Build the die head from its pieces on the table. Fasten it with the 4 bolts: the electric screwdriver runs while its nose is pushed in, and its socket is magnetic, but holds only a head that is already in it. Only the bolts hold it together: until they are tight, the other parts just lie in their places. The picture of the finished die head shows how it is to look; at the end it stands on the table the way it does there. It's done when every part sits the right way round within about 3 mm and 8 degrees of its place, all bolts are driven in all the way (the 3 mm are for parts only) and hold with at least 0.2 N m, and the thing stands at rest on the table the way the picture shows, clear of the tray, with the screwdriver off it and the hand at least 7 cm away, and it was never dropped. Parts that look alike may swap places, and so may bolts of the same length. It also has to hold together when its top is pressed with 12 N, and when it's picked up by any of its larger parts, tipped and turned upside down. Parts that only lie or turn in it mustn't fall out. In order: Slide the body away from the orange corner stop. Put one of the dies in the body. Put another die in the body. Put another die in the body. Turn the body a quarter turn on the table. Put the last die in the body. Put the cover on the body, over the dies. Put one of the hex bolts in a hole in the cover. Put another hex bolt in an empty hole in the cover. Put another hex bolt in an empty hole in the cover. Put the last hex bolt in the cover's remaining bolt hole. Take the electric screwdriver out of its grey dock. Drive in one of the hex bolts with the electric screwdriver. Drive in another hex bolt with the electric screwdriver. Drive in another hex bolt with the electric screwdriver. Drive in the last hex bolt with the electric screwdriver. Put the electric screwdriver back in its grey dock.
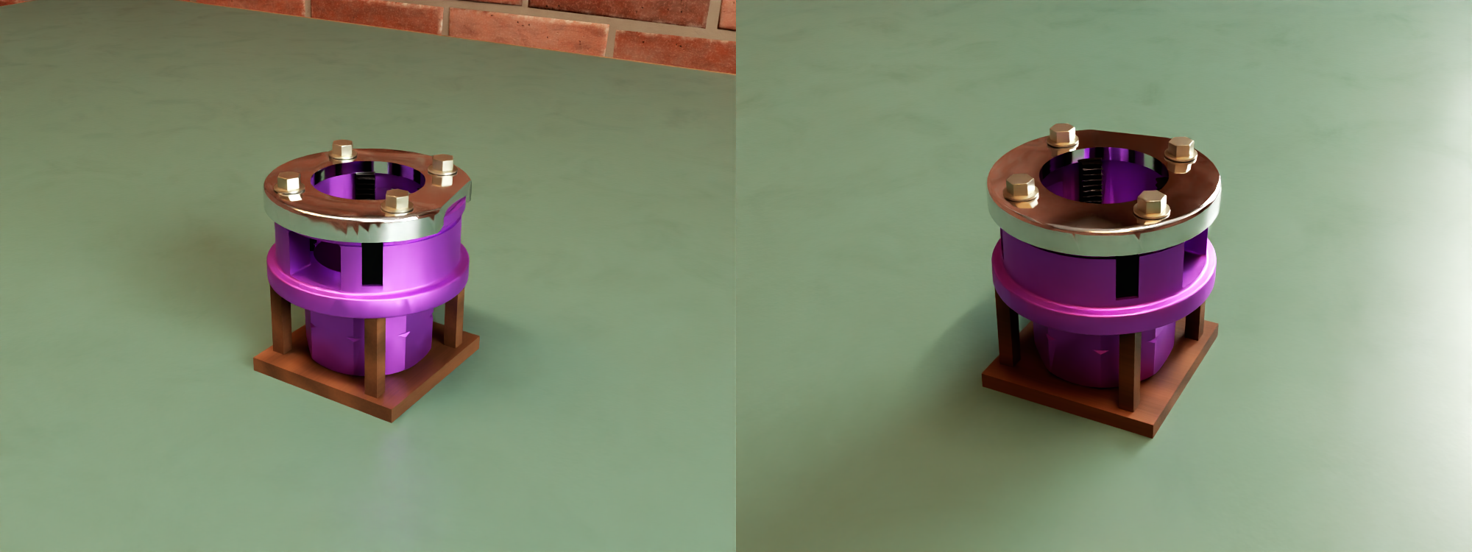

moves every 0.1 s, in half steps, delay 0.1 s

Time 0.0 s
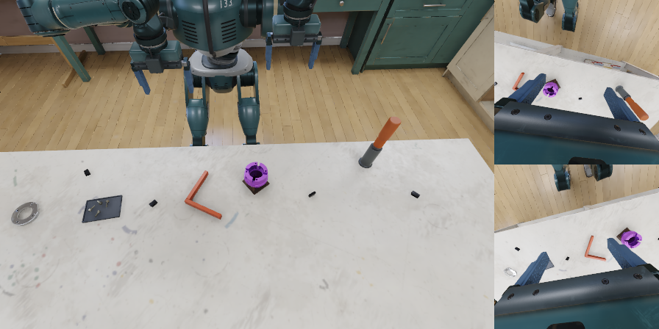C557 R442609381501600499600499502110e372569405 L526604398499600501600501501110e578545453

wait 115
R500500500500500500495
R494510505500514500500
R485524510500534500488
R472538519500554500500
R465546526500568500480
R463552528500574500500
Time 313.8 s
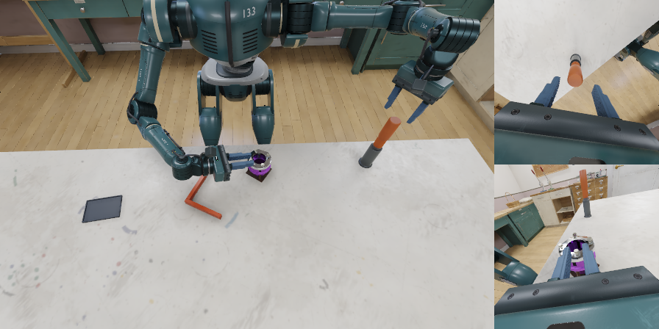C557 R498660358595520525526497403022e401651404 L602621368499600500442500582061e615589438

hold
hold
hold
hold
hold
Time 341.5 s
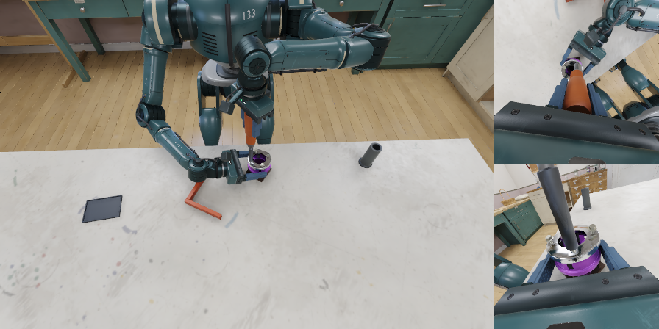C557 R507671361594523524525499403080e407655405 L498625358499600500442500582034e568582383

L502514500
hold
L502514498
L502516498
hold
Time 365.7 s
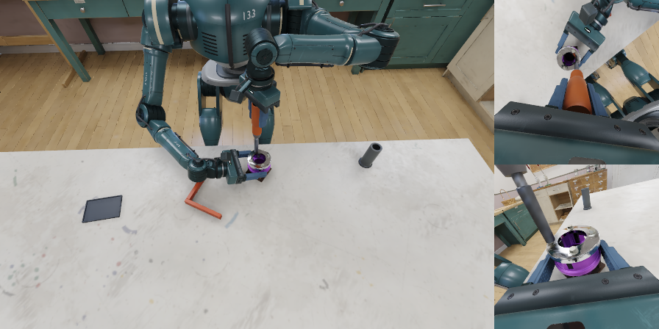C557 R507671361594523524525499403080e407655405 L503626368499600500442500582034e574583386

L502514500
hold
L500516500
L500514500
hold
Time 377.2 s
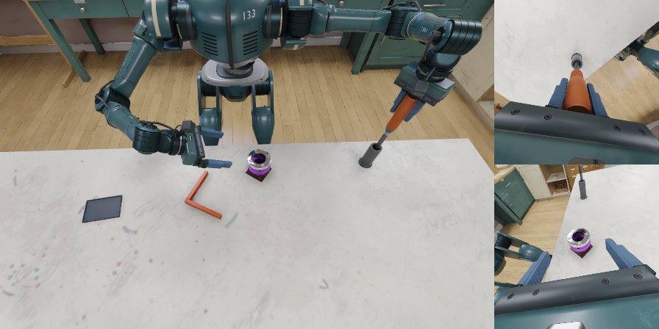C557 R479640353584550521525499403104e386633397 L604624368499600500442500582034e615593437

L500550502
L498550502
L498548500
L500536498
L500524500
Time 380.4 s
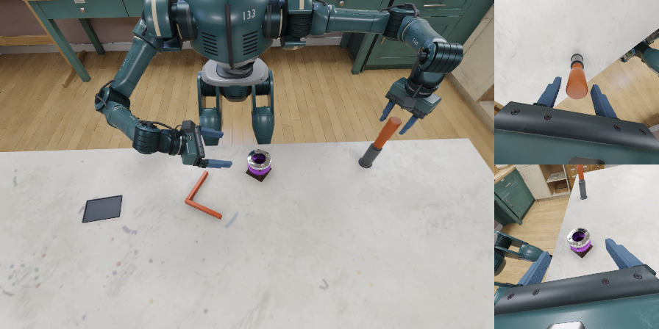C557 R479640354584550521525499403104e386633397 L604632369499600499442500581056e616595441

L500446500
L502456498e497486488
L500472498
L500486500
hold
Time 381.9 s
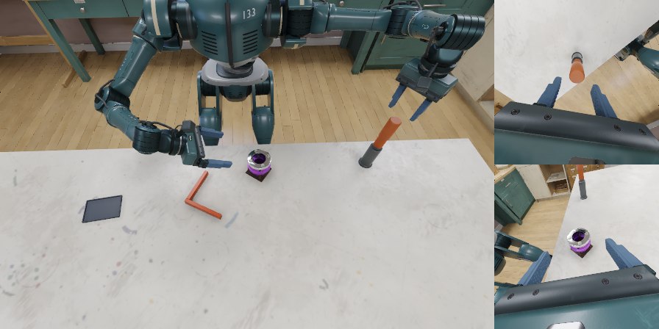C557 R479640354584550521525499403104e386632397 L604620368499600499442500581056e615592437

done
